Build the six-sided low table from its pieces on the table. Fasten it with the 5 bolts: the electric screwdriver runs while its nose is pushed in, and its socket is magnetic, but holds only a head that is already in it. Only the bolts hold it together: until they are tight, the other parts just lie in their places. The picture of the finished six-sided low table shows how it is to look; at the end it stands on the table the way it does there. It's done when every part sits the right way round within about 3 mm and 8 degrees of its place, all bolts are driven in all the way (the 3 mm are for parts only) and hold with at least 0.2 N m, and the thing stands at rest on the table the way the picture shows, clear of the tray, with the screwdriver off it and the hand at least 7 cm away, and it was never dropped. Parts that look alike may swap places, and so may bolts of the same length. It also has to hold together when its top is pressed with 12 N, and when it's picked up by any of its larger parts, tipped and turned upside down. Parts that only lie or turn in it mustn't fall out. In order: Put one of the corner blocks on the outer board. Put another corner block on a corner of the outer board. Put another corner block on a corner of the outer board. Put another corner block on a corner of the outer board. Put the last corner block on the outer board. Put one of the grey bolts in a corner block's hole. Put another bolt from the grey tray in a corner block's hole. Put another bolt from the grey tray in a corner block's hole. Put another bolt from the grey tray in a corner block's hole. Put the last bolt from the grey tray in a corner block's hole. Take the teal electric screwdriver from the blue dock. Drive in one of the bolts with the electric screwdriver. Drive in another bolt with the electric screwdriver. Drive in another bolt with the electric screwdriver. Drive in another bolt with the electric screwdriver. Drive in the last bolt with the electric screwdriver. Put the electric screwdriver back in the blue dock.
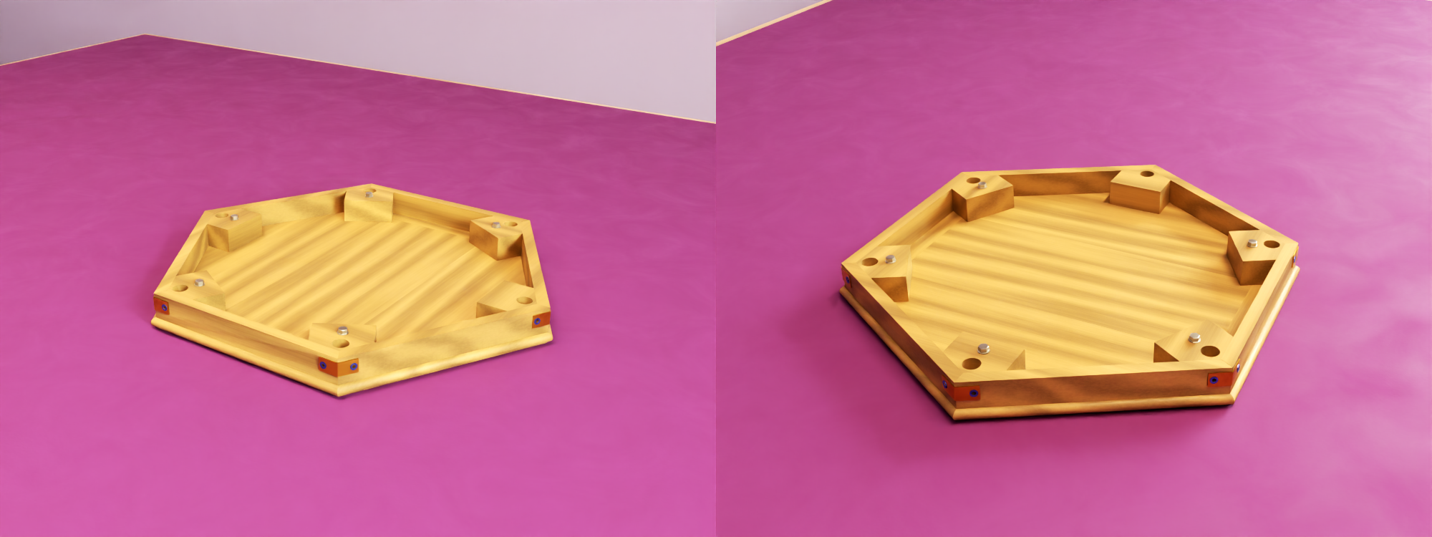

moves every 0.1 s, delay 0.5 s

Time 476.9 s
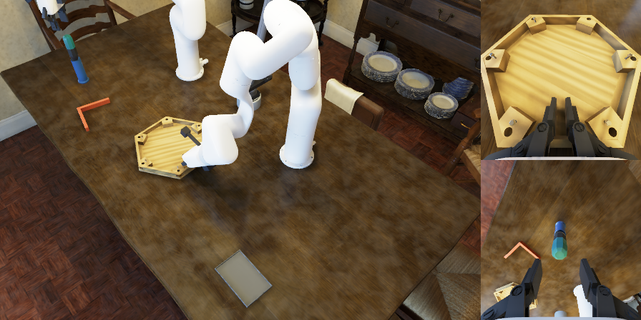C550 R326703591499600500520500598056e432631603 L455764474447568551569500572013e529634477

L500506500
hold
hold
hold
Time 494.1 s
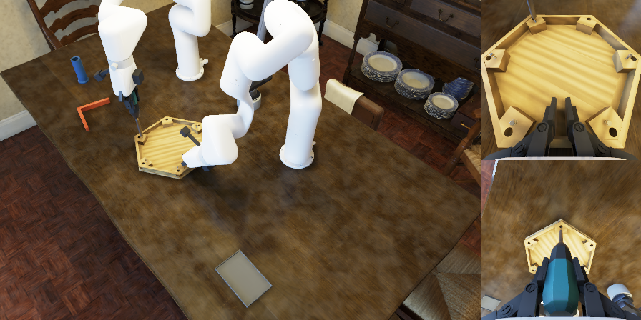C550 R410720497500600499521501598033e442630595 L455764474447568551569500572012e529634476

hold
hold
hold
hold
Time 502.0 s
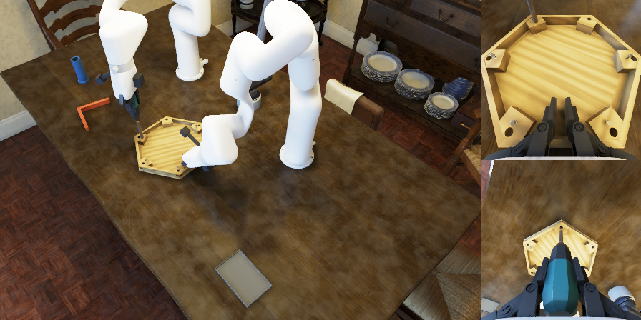C550 R410723497500600499521501598033e442631594 L455764474447568551569500572013e529634476

hold
hold
hold
hold
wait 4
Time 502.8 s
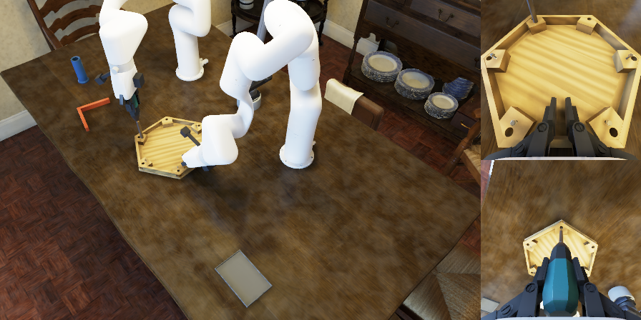C550 R410723497500600499521501598033e442631594 L455764474447568551569500572013e529634476

hold
hold
hold
hold
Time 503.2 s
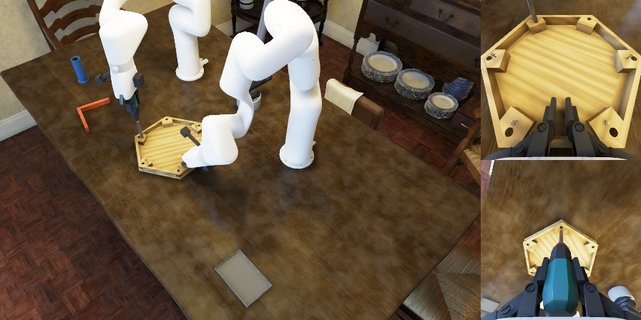C550 R410723497500600499521501598033e442631594 L455764474447568551569500572013e529634476

hold
hold
hold
R500502501
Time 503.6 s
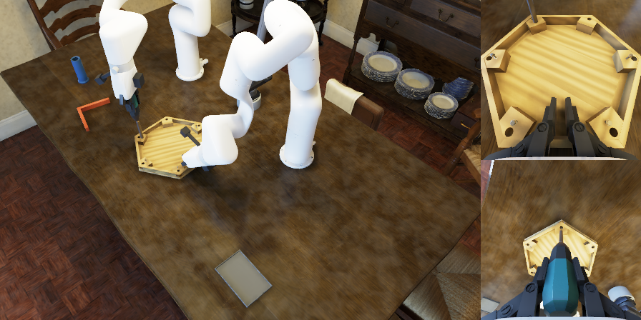C550 R410723497500600499521501598033e442631594 L455764474447568551569500572013e529634476

R500494501
R501485499
R503479487501500501500
R506474470
R511483459501499501500
R512492454
R514497453
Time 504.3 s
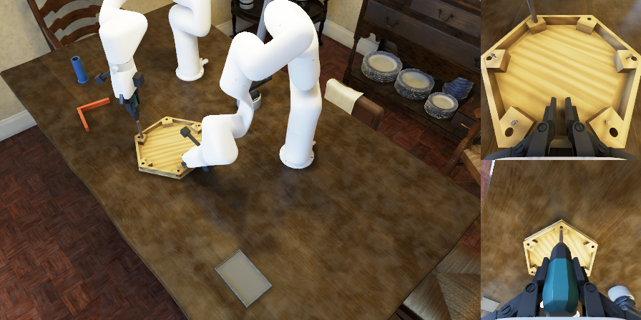C550 R410722497500600499521501598033e442630595 L455764474447568551569500572013e529634476

R514499456499500499500
R509505469
R504512485499501499500
R501509493
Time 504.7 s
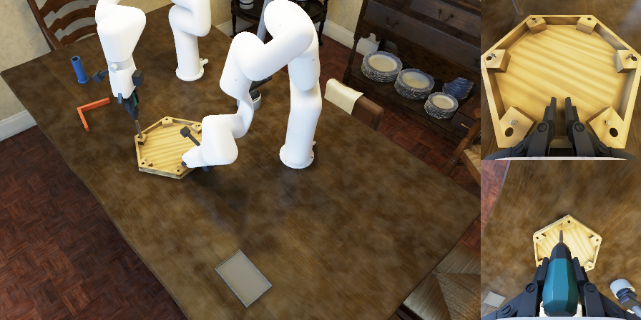C550 R413714484499600500520500598033e437633584 L455764474447568551569500572013e529634476

hold
hold
hold
R500499500
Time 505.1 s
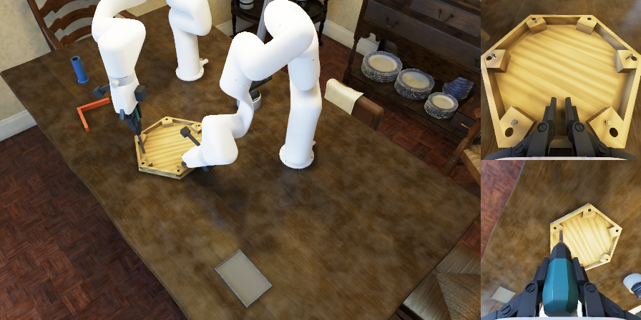C550 R418716469500600500520500598033e433638573 L455764474447568551569500572013e529634476

hold
hold
hold
hold
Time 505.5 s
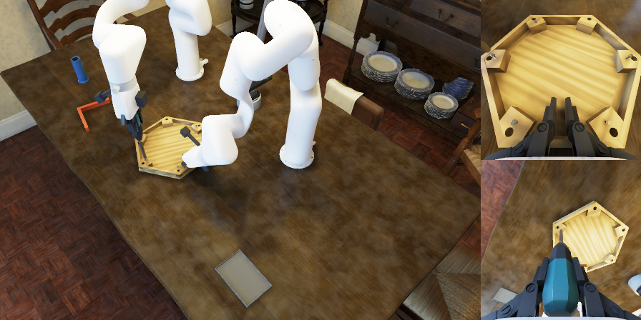C550 R418718468500600499521501598033e433638573 L455764474447568551569500572013e529634476

hold
hold
hold
hold
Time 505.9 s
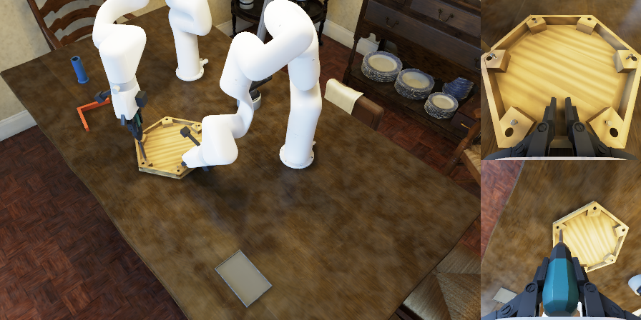C550 R418718468500600499521501598033e433638573 L455764474447568551569500572013e529634476

hold
hold
hold
hold
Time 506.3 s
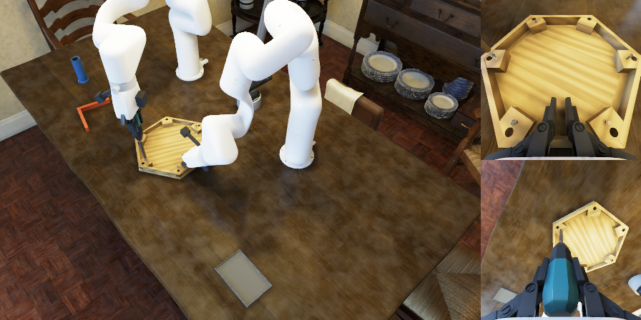C550 R418718468500600499521501598033e433638573 L455764474447568551569500572013e529634476

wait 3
R499497499 L497500498500500500500
hold
L497500499
R501500501500500500500
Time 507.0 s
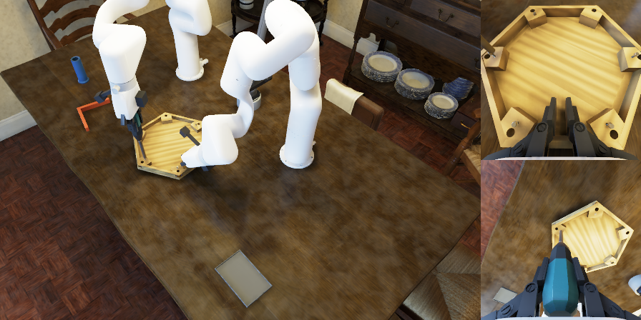C550 R418717468500600499521501598033e433638573 L455764473447568550569501572012e529634476

hold
hold
hold
hold
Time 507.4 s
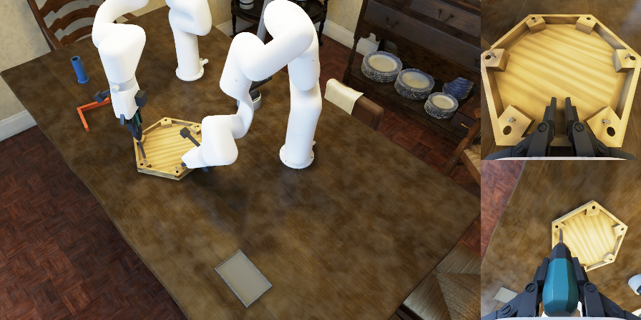C550 R418717468500600499521501598033e433638572 L454764473447568550569500572012e529634476

hold
hold
hold
hold
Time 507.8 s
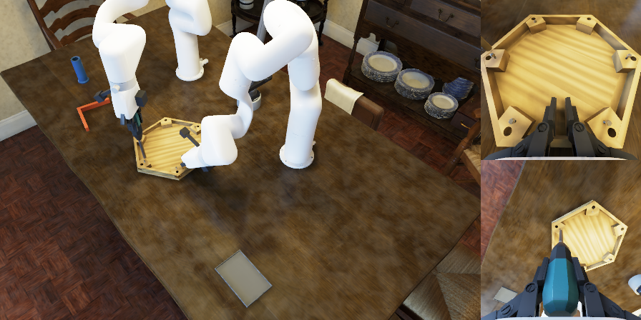C550 R418717468500600499521501598033e433638573 L454764473447568550569500572012e529634476

hold
hold
hold
L499502501
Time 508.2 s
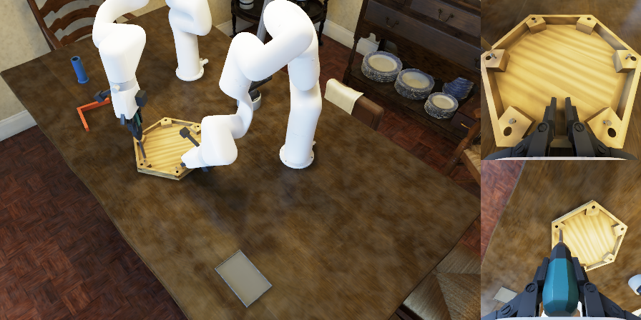C550 R418717468500600499521501598033e433638573 L454764473447568550569500572012e529634476

hold
hold
hold
hold
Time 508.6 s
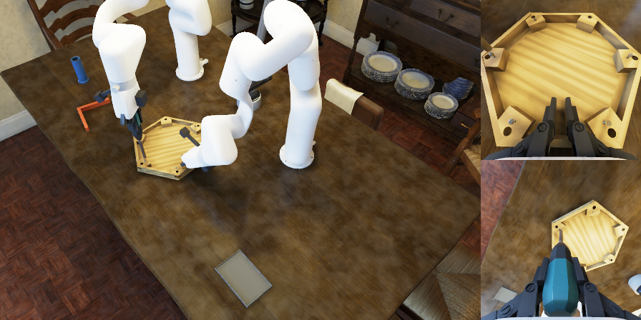C550 R418717468500600499521501598033e433638573 L454764472446568550569501573012e529634476

hold
hold
hold
hold
